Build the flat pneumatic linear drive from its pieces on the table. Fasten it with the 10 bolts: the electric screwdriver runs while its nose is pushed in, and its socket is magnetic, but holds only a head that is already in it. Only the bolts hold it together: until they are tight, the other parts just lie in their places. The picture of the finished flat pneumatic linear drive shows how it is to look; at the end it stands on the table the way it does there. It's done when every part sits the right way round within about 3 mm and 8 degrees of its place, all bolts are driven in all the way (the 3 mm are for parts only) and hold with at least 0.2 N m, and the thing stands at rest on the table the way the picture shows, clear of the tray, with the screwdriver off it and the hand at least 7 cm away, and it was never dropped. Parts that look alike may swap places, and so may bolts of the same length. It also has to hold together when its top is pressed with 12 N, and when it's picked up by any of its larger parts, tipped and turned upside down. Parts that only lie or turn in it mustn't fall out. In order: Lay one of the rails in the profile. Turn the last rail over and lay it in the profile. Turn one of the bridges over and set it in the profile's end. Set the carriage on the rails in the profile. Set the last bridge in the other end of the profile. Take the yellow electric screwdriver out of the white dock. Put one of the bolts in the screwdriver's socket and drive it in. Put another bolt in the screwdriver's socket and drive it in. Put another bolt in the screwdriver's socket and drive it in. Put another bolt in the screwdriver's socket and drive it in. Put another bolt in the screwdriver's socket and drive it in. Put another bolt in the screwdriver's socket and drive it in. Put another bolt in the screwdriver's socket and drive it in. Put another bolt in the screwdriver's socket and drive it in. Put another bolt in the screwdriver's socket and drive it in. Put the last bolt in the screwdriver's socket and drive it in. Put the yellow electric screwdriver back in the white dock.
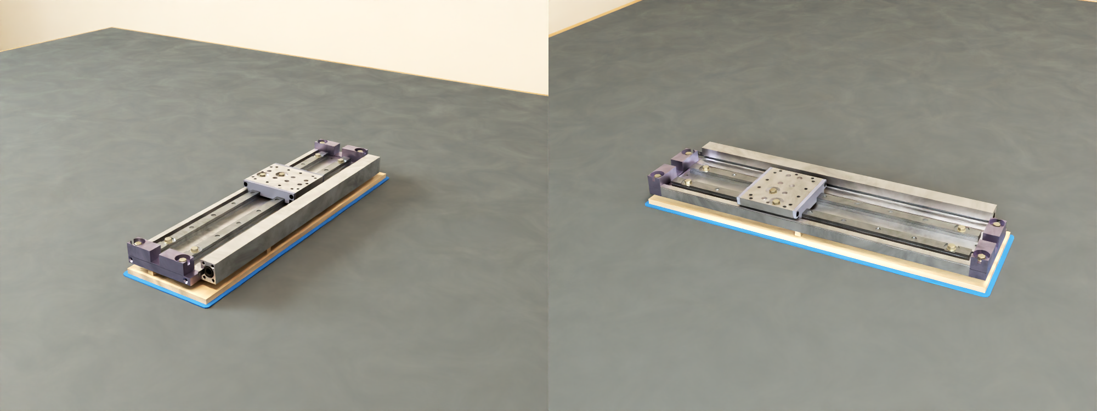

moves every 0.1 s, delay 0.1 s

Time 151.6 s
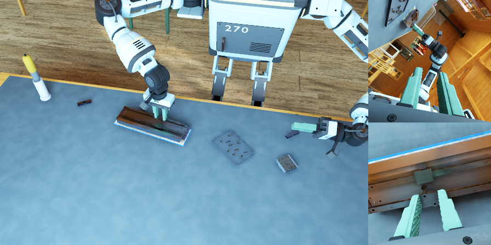C550 R471740458500600499407500536026e426650509 L593714427402500519491413451023e685688478

R500503500
hold
hold
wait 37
R501500500
R502500499499501501500
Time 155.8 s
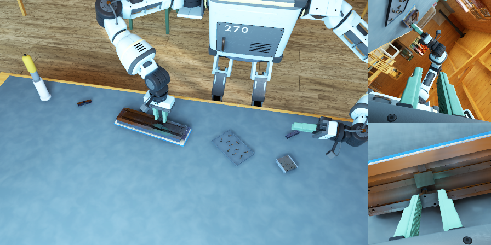C550 R471742458500600499407500536026e427650509 L593714427402500519491413451023e685688478

hold
R500501500500500500500
R500502501
R500503500
R501504500
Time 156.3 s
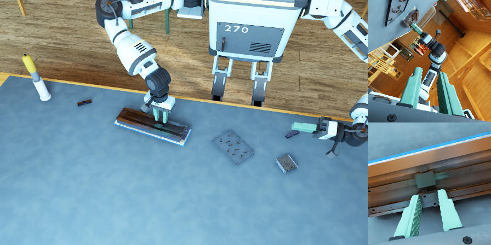C550 R471742457499600499407500536026e427650509 L593714427402500519491413451023e685688478

R501504500
R501503501
R500502500
R500501501
R500501502
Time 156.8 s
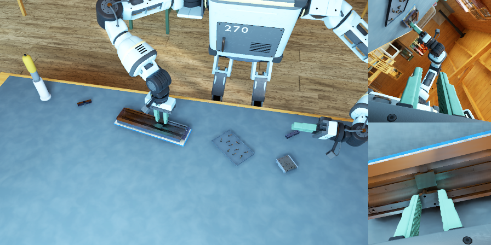C550 R472744457499600499407500537026e427651508 L593714427402500519491413451023e685688478

hold
R499501501
R499501500
R499502499
hold
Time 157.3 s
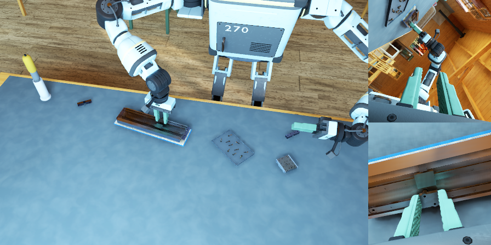C550 R472744458499600499407500536026e427651508 L593714427402500519491413451023e685688478

R500502499
R501502499
R502502500
R502503501
R501505501
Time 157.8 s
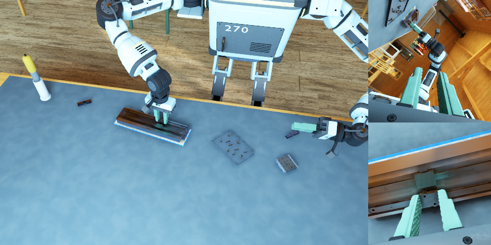C550 R472744458499600499407499536026e427651508 L592714427402500519491413451023e685688478

hold
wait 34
R501504501
R500501501
R500500501
R500501501
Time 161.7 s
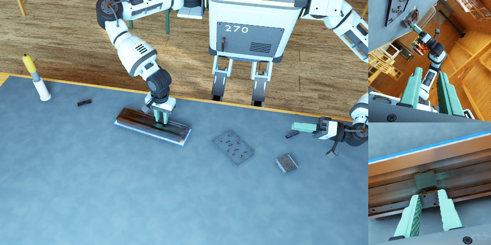C550 R472744458499600499407499536026e427651508 L593714427402500519491413451023e685688478

hold
R499502500
hold
R500502498
R501502498
R502502499
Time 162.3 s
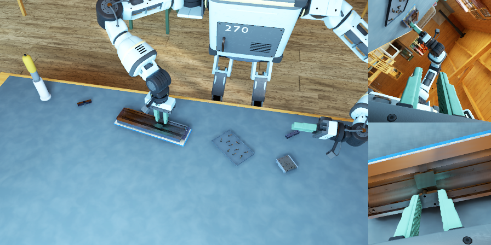C550 R472744458499600499407500536026e427652508 L593714427402500519491413451023e685688478

R502502500
R501502502
R500502502
R499502502
R499503502
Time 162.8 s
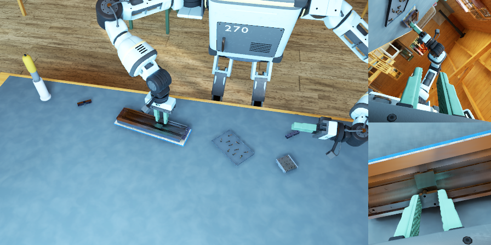C550 R472744458499600498407500536026e427652508 L593714427402500519491413451023e685688478

R499504501
R500505501
hold
hold
hold
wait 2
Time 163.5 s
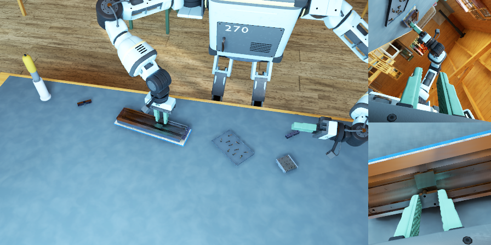C550 R472744458499600499407500536026e427652508 L593714427402500519491413451023e685688478

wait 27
R499503501
R499501501
hold
R500501500
R501502500e502498496
R502502499
hold
R502502500
